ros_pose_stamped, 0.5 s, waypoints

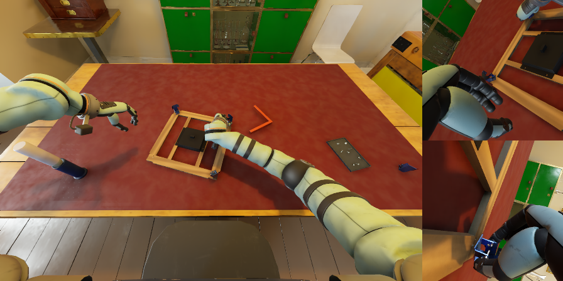R 617 -84 27, 41 -70 -58, 86 51 0, 8, tips 13 25 104, 13 53 105, 6 38 53. L 471 275 171, 0 0 -100, -82 57 0, 19, tips 13 -23 105, 18 -55 105, 4 -56 105. Base. Head 0 46. Camera 169 2 540, 55 0 -84, 0 -100 0
right_pose: {position: {x: 0.6166, y: -0.0837, z: 0.0269}, orientation: {x: 0.441, y: 0.772, z: -0.229, w: 0.397}}
right_gripper: {position: 0.0082}
right_thumb: {thumb_x: 0.0127, thumb_y: 0.0248, thumb_z: 0.1041}
right_index: {index_x: 0.0129, index_y: 0.0532, index_z: 0.1051}
right_middle: {middle_x: 0.0056, middle_y: 0.0378, middle_z: 0.0525}
left_pose: {position: {x: 0.4714, y: 0.2748, z: 0.1715}, orientation: {x: 0.464, y: -0.886, z: 0.001, w: 0.002}}
left_gripper: {position: 0.0195}
left_thumb: {thumb_x: 0.0130, thumb_y: -0.0234, thumb_z: 0.1045}
left_index: {index_x: 0.0181, index_y: -0.0554, index_z: 0.1053}
left_middle: {middle_x: 0.0035, middle_y: -0.0555, middle_z: 0.1049}
base: {forward: 0.0000, left: 0.0000, turn_left: 0.000}
head: {pan: -0.002, tilt: 0.802}

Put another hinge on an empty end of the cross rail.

right_pose: {position: {x: 0.6167, y: -0.0848, z: 0.0222}, orientation: {x: 0.441, y: 0.772, z: -0.229, w: 0.397}}
right_gripper: {position: 0.0000}
right_thumb: {thumb_x: 0.0135, thumb_y: 0.0377, thumb_z: 0.1002}
right_index: {index_x: 0.0149, index_y: 0.0406, index_z: 0.1011}
right_middle: {middle_x: 0.0056, middle_y: 0.0373, middle_z: 0.0529}
left_pose: {position: {x: 0.4714, y: 0.2749, z: 0.1714}, orientation: {x: 0.464, y: -0.886, z: 0.001, w: 0.002}}
left_thumb: {thumb_x: 0.0130, thumb_y: -0.0237, thumb_z: 0.1045}
base: {forward: 0.0000, left: 0.0003, turn_left: 0.000}
head: {pan: -0.004, tilt: 0.802}
